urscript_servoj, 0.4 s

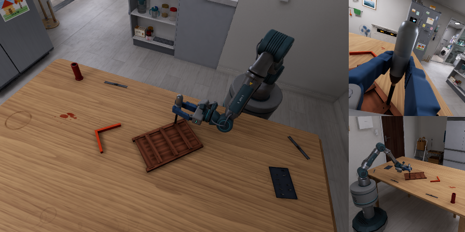R joints 22 39 111 -104 82 -28, 477 -434 162, -10 -99 0, -99 10 -1, 29. Torso joints 11. Base. Camera 1111 -303 887, -60 -13 -79, -32 94 9
servoj([0.3761, 0.6727, 1.9455, -1.8094, 1.4292, -0.4937])
rq_move(173)
set_torso([0.011])
set_base([0.000, 0.000, 0.0000])

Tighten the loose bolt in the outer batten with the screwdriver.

servoj([0.3764, 0.6748, 1.9446, -1.8105, 1.4311, -0.4938])
rq_move(255)
set_base([0.000, 0.000, 0.0001])
